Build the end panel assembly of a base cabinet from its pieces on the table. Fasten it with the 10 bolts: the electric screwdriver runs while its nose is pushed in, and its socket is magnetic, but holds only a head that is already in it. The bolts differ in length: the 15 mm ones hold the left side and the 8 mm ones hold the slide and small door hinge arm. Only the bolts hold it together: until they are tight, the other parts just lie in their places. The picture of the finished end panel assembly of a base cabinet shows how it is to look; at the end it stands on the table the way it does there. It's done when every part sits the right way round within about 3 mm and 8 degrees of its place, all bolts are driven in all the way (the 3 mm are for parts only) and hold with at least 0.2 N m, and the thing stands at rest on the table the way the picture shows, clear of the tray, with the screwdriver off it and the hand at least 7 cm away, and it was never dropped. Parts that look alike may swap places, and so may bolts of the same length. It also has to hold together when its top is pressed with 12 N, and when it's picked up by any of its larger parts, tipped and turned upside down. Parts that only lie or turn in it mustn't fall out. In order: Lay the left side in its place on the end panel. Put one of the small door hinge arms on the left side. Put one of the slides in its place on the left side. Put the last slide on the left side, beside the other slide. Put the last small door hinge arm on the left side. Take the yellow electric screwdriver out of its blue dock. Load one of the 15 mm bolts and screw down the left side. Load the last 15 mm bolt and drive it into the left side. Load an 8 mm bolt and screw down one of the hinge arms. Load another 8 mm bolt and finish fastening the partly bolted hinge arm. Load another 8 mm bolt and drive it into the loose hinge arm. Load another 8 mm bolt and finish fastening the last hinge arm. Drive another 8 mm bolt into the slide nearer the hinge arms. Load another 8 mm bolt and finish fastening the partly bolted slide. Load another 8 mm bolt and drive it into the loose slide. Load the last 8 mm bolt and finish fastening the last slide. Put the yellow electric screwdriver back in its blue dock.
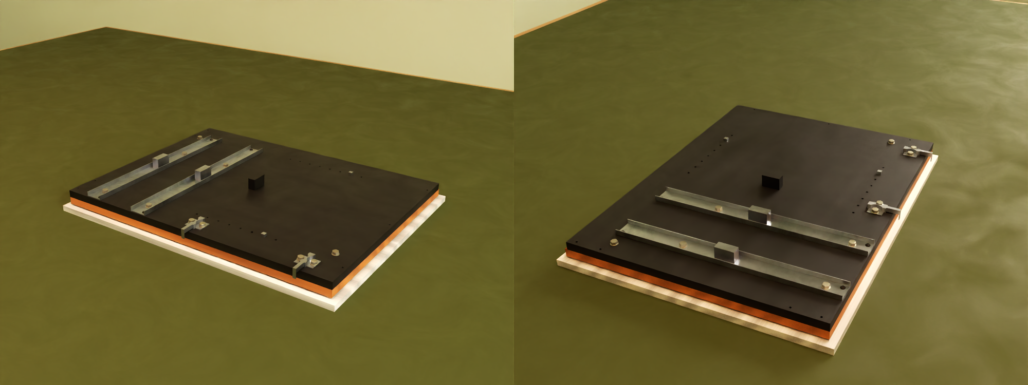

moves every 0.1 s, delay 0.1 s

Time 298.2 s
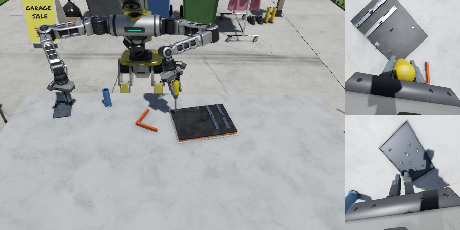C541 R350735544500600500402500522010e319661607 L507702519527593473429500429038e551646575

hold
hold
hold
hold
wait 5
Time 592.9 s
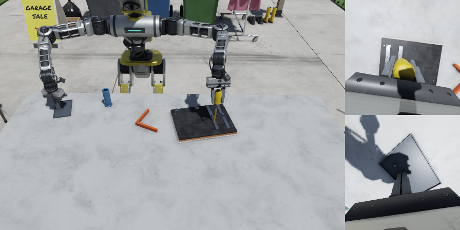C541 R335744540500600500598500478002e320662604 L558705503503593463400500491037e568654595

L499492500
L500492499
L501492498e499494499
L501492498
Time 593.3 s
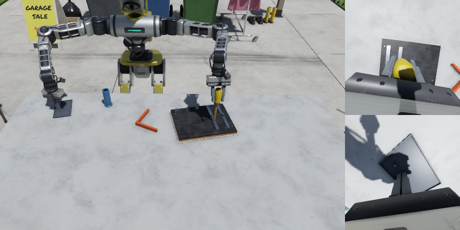C541 R335744540500600500598500478002e320661604 L557702503503593463400500491037e567652594

L500494499
L500497500
hold
hold
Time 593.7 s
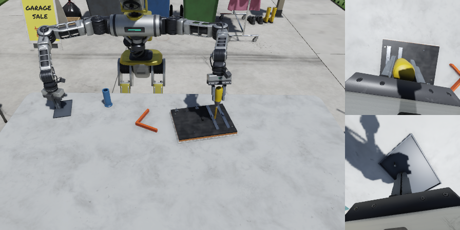C541 R335744540500600500598500478002e320661604 L558700502503593463400500491037e567651594

hold
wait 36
L500500500
L499501500
L499504500
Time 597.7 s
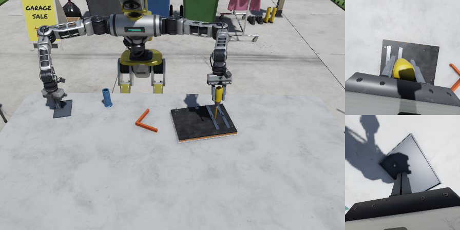C541 R335744540500600500598500478002e320661604 L558701502503593463400500491037e567652594

L500507500
L500508500
L500506500
L499504500
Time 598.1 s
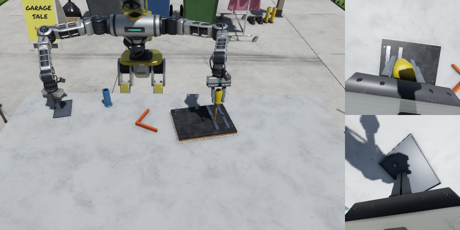C541 R335744540500600500598500478002e320661604 L558704502503593463400500491037e567652594

L499502500
hold
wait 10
L500499501
hold
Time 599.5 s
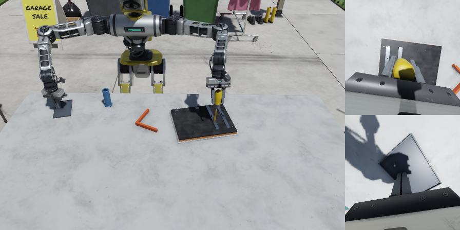C541 R335744540500600500598500478002e320661604 L557705502503593463400500491037e567653594

hold
L500499500
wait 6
L500499500
hold
hold
hold
hold
hold
L500500501
L500501501
L500502500
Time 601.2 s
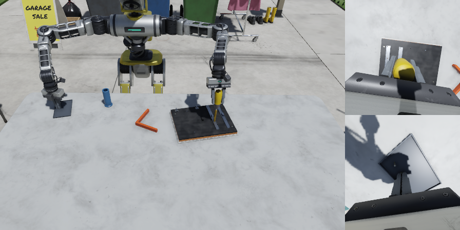C541 R335744540500600500598500478002e320661604 L558705502503593463400500491037e567653594

L499502500
L499502501
L500500501
hold
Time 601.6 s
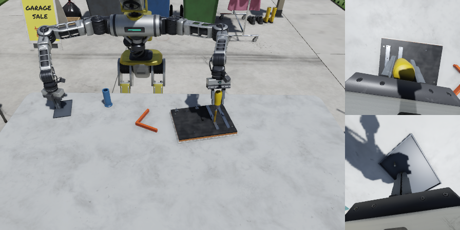C541 R335744540500600500598500478002e320661604 L558706503503593463400500491037e567653594

hold
hold
hold
hold
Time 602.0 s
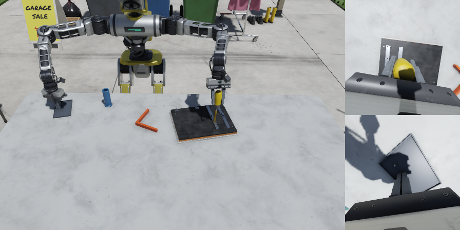C541 R335744540500600500598500478002e320661604 L558706503503593463400500491037e567653594

hold
hold
hold
hold
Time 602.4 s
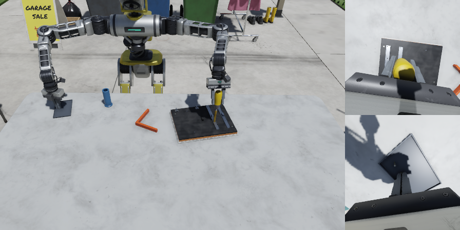C541 R335744540500600500598500478002e320661604 L558706503503593463400500491037e567653594

hold
hold
hold
hold
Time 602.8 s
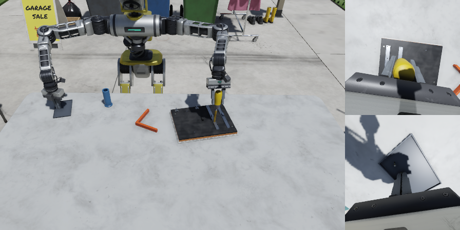C541 R335744540500600500598500478002e320661604 L558706503503593463400500491037e567653594

hold
hold
hold
hold
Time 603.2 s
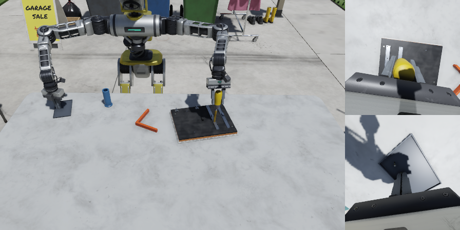C541 R335744540500600500598500478002e320661604 L558706503503593463400500491037e567653594

hold
hold
hold
hold
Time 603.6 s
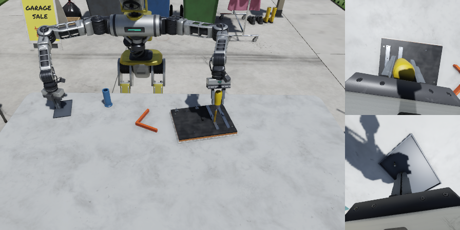C541 R335744540500600500598500478002e320661604 L558706503503593463400500491037e567653594

hold
hold
hold
hold
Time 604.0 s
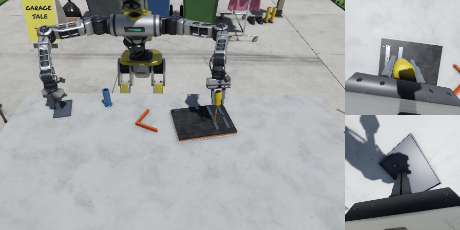C541 R335744540500600500598500478002e320661604 L558706503503593463400500491037e567653594

hold
hold
hold
hold
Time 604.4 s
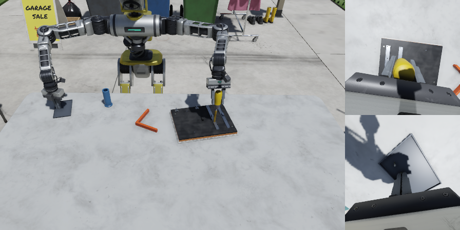C541 R335744540500600500598500478002e320661604 L558706503503593463400500491037e567653594

hold
hold
hold
hold
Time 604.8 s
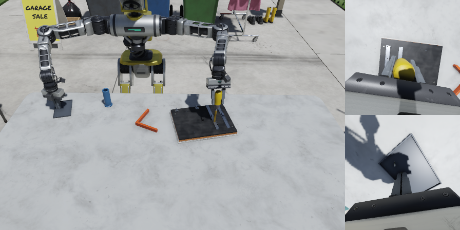C541 R335744540500600500598500478002e320661604 L558706503503593463400500491037e567653594

hold
hold
hold
hold
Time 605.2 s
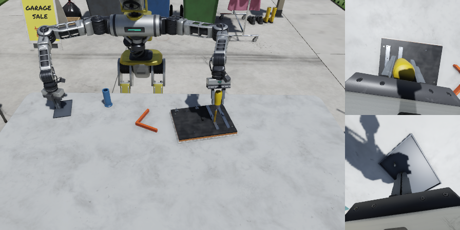C541 R335744540500600500598500478002e320661604 L558706503503593463400500491037e567653594

hold
hold
hold
hold
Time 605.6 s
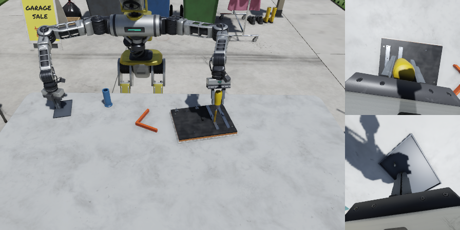C541 R335744540500600500598500478002e320661604 L558706503503593463400500491037e567653594

hold
hold
L500501501
hold
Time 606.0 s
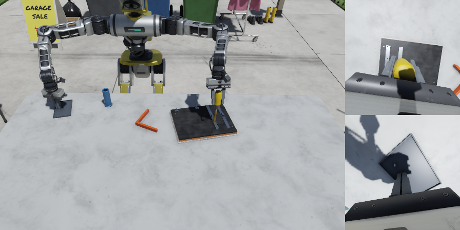C541 R335744540500600500598500478002e320661604 L558706503503593463400500491037e567653595

L500502500
L500504500
L500505500
L500505501
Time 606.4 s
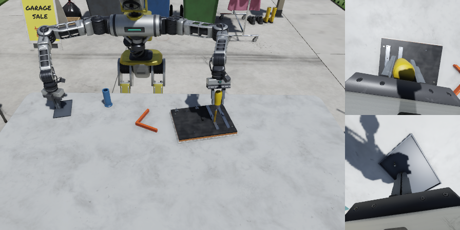C541 R335744540500600500598500478002e320661604 L558707503503593462400500491037e567653595

L501506501
L501506500
L501506500
hold
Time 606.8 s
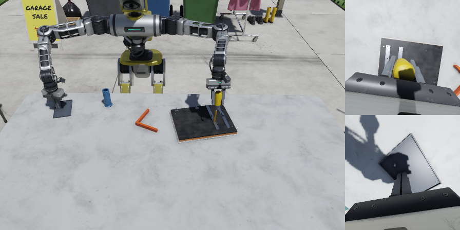C541 R335744540500600500598500478002e320661604 L558707503503593462400499490037e567654595

hold
hold
hold
hold
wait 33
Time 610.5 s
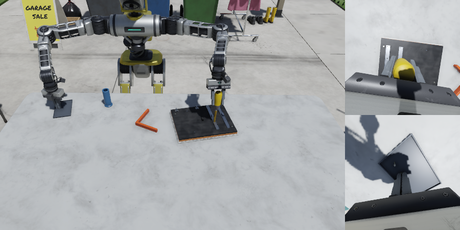C541 R335744540500600500598500478002e320661604 L558707503503593462400500491037e567654595

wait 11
R500500500
R500498500 L500504500
R503492500501501499500 L500502500
R507484499501502497500 L500498501
R518481498504505493500 L500493501
R535481495509511485500 L499487502
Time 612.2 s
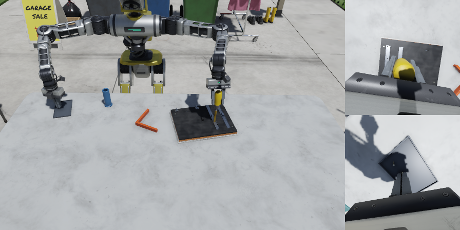C541 R338740540503600502597497476002e320660604 L558706503503593462400500491037e568654595

R548482493512515479500 L491480503
R555483493515517477500 L479478504500499500500
R557485493517517478500e513503473 L467482506500497500500
R557487494518516478500 L457485508500496500500e496491494
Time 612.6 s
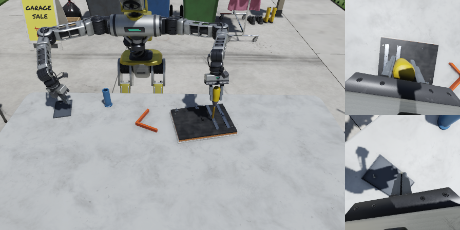C541 R356732537531594515587479455002e324661596 L553700504504593463400500491037e567652595

R557487494520515478500e517511475 L451485509500496500500
R559488494523515478500 L450485509500496500500
R561490495525514478500 L449488509500496500500
R561488494526512479500 L447489509500496501500
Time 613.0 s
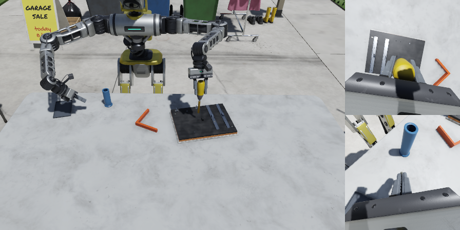C541 R382726535564571530565473429002e331665585 L533694508506593463401500484037e565648591

R558489493526510480500e528523475 L447490510500496501500
R554492491526509481500 L448491510500496500500e479488479
R549495490523506484500 L449491509500496500500
R545496491517504488500 L449490509500496500500
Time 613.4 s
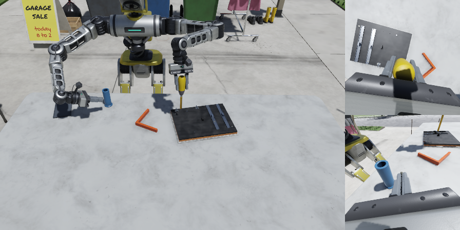C541 R408722531585534540545489412002e344676574 L510690511508593464402500478037e557644582

R535497493511502492500 L449491509500496500500
R520499496 L450492508500496500500
R509500498 L449491508500496501500
R503500499500501500500 L448491509500496501500
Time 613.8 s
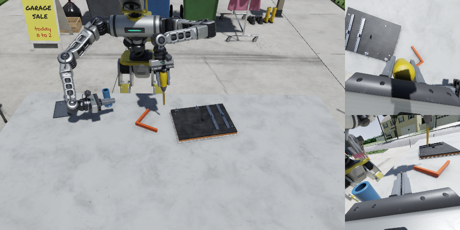C541 R423721528590515542542500409002e355683569 L487686515511593465404500472037e544639571

L447492509500496500500e457487482
L447493508500496500500
L448494508500497500500
L449496509499497500500
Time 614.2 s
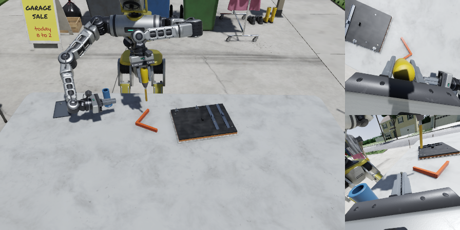C541 R424720528590515541541500409002e355683569 L464683518513593466406500466037e525634562

L449497510499496501500
L450496510500496501500
L454496508500497500500
L459499506
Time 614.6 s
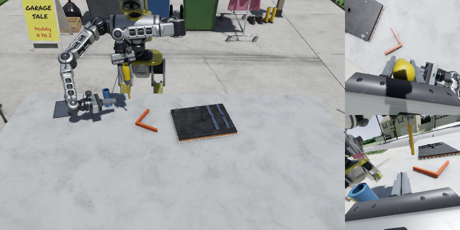C541 R423721528590515541541500409002e355683569 L442682522515593466408500460037e504632559

L466501505500499500500
L473503504
L481503503
L490501501
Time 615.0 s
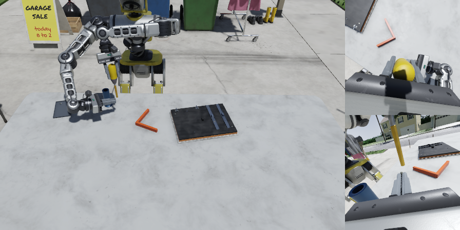C541 R423721528590515541541500409002e355683569 L425683524516593467409500458037e486633560

R500499500 L496499500
R500500500 L499499500
hold
hold
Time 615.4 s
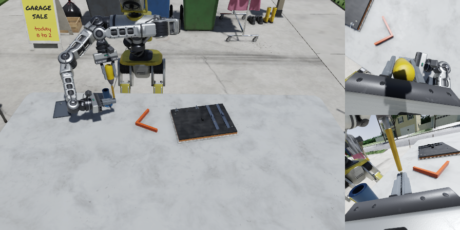C541 R423720528590515541541500409002e355683569 L423683524515593467409500458037e485633561

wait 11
L501500500
L502501501
L502503501
R500499500 L502505500
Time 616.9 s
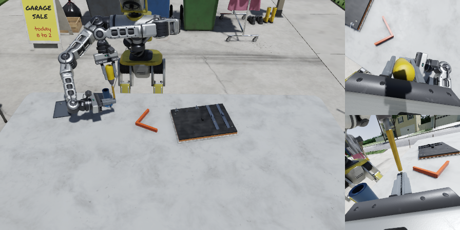C541 R423721528590515541541500409002e355683569 L424684525515593467409500458037e486634560

L502506500
L501505500
L501505500
L500506500
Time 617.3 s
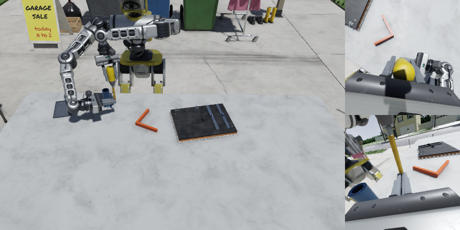C541 R423721528590516541541500409002e355683569 L424686525515593467409500458037e486634560

L500506500
L500506500
hold
hold
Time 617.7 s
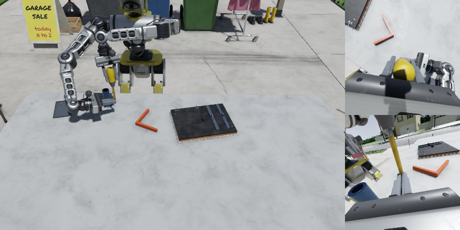C541 R423721528590516540541500409002e355683569 L424687525515593467409500458037e486635560

hold
hold
hold
hold
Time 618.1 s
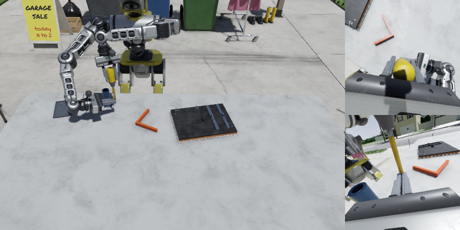C541 R423721528590516541541500409002e355683569 L424687525516593467409500458037e486635560

hold
hold
hold
hold
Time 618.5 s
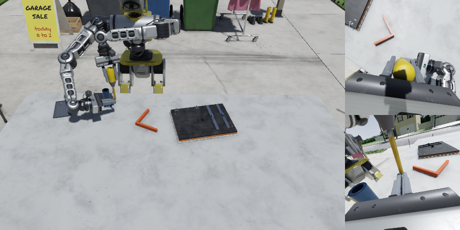C541 R423721528590516541541500409002e355683569 L424687525516593467409501458037e486635560

R500498501500499499515
R500498501500499499512 L500503500
L499502501
hold
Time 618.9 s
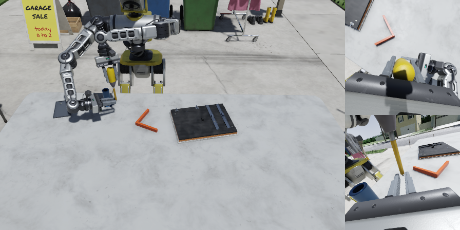C541 R423720528590515541542499409014e355683568 L424688525516593467409501458037e486635560

hold
L499498500
L499496501
R499501500 L500494501
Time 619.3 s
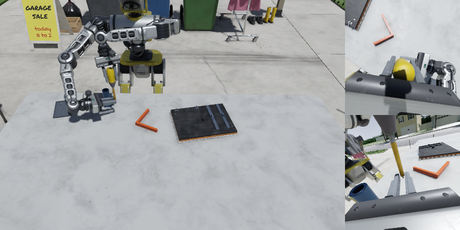C541 R423720528590515541542500409014e356683569 L424687525515593467409500458037e486635560

R497500499 L500492500
R491499496 L505491499500497500500
R484497494501501501496 L511492500500492500500
R478494496503501505500 L525494502500482500500
